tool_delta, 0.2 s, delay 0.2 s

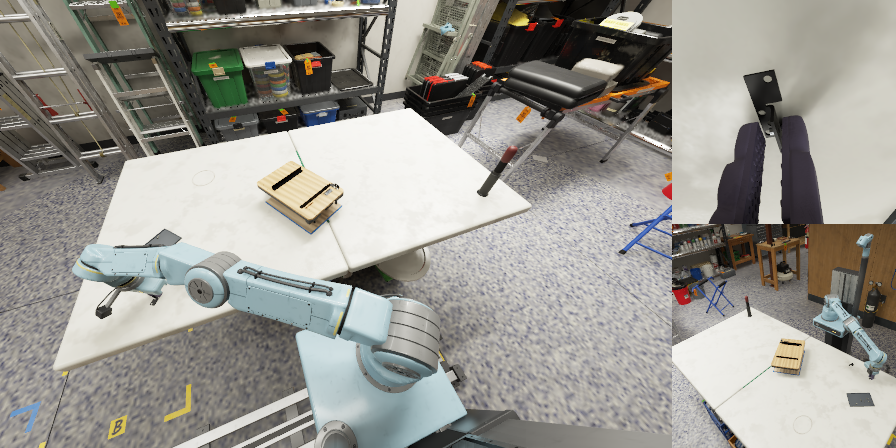R -577 687 269, 0 100 -1, -99 0 13, 12. Base. Camera 707, 0 78 62, 100 0 0

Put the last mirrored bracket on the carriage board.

R500499504 B500500500
